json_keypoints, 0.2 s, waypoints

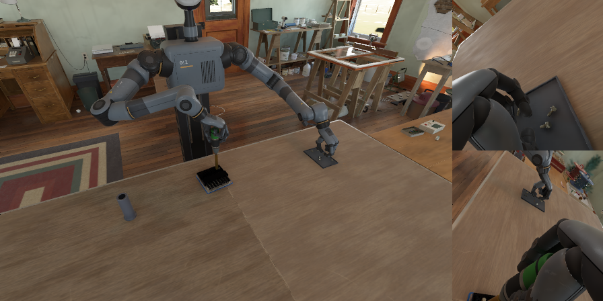R 436 -30 192, -1 2 -100, 24 97 2, 26, tips 17 18 124, 25 59 125, 6 62 124, -14 43 56. L 549 500 24, 0 -1 -100, -99 -17 0, 5, tips 17 -31 107, 25 -61 109, 6 -44 75, -13 -40 67. Base. Camera 1181 -288 722, -74 30 -60, 38 92 -2
{"right": {"points": [437.2, -32.5, 311.5, 430.7, -52.4, 191.1, 441.6, -8.1, 191.9], "thumb": [16.5, 18.3, 123.5], "index": [24.6, 59.2, 125.0], "middle": [5.6, 61.7, 124.4], "ring": [-13.5, 42.5, 56.0]}, "left": {"points": [548.8, 500.7, 143.7, 537.0, 497.7, 23.7, 561.4, 501.9, 23.7], "thumb": [17.5, -31.4, 107.3], "index": [25.2, -61.2, 108.7], "middle": [5.6, -44.1, 75.0], "ring": [-13.1, -39.9, 66.9]}, "base": [0.0, 0.0, 0.000]}

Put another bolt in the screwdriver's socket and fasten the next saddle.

{"right": {"points": [437.5, -33.2, 307.6, 432.6, -46.1, 187.4, 440.1, -15.8, 187.9], "thumb": [18.7, 47.3, 115.5], "index": [24.6, 49.3, 122.0], "middle": [5.6, 43.9, 115.4], "ring": [-13.4, 42.3, 56.4]}, "left": {"points": [549.2, 500.6, 143.5, 537.3, 497.6, 23.5, 561.6, 501.8, 23.5], "thumb": [17.5, -31.2, 107.2], "index": [25.3, -61.2, 108.6], "middle": [5.6, -44.2, 74.5], "ring": [-13.1, -39.9, 67.0]}, "base": [0.1, 0.0, 0.000]}
